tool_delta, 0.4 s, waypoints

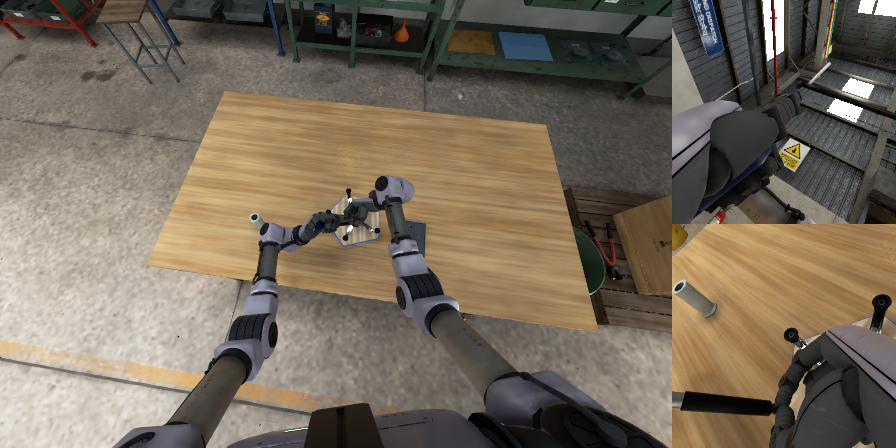R 47 767 295, -48 55 -68, -45 51 73, 0, tips 16 40 108, 21 51 110, 5 44 67, -12 42 59, -27 39 53. L 1 588 195, 78 -35 -53, -22 63 -74, 0, tips 66 -94 79, 22 -46 77, 5 -42 75, -11 -39 73, -28 -45 74. Base. Camera 890, 0 93 36, 100 0 0

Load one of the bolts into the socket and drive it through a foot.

R502499501t502504498i500496498m500500500r500500500l500500500 L500499500500500500500t498499500i500500497m500498496r500499495l500500498 B500500500
